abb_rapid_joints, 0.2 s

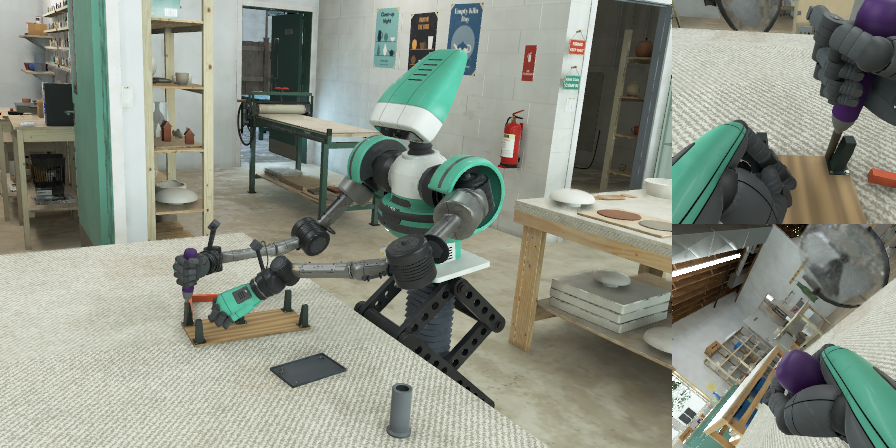R joints 42 14 -20 61 122 -44 -12, 658 -38 179, -1 100 5, 99 0 14, 0, tips 36 63 103, 20 35 71, 6 36 68, -9 33 63, -22 32 60. L joints 76 28 -92 87 24 -40 117, 611 -37 52, 17 -61 -77, -97 -25 -1, 0, tips 21 -44 81, 17 -48 125, 6 -43 74, -10 -40 66, -22 -39 60. Torso joints 227. Base. Camera 1072 1365 686, -48 -84 -25, -88 48 5
T_ROB_R: MoveAbsJ [42.3,13.8,-20.5,61.3,122.4,-43.5,-11.6], vmax, fine, tool0;
T_ROB_R: g_MoveTo 0.0;
T_ROB_R: Set_thumb [35.5,62.7,103.3];
T_ROB_R: Set_index [19.7,35.3,71.3];
T_ROB_R: Set_middle [5.6,36.2,68.2];
T_ROB_R: Set_ring [-9.1,32.7,62.7];
T_ROB_R: Set_little [-22.1,31.7,59.6];
T_ROB_L: MoveAbsJ [75.6,28.3,-92.0,87.3,24.1,-40.4,116.6], vmax, fine, tool0;
T_ROB_L: g_MoveTo 0.0;
T_ROB_L: Set_thumb [20.6,-43.9,80.5];
T_ROB_L: Set_index [17.1,-48.2,124.6];
T_ROB_L: Set_middle [5.7,-43.5,73.9];
T_ROB_L: Set_ring [-9.6,-39.9,66.0];
T_ROB_L: Set_little [-22.2,-39.2,59.8];
Set_torso [227.3];
Set_base [0.0,0.0,0.0];

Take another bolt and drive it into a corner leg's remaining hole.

T_ROB_R: MoveAbsJ [42.1,13.6,-20.3,60.5,122.6,-43.6,-11.8], vmax, fine, tool0;
T_ROB_R: Set_thumb [34.2,64.9,102.2];
T_ROB_R: Set_index [21.3,45.4,54.4];
T_ROB_R: Set_middle [5.6,45.2,57.2];
T_ROB_R: Set_ring [-10.6,44.6,54.6];
T_ROB_R: Set_little [-22.8,42.6,49.4];
T_ROB_L: MoveAbsJ [75.6,28.3,-92.0,87.2,24.2,-40.5,116.6], vmax, fine, tool0;
T_ROB_L: Set_thumb [20.6,-44.0,80.6];
T_ROB_L: Set_index [16.5,-49.0,125.1];
T_ROB_L: Set_middle [5.7,-43.5,74.0];
T_ROB_L: Set_ring [-9.6,-39.9,66.1];
Set_base [0.0,-0.1,0.0];
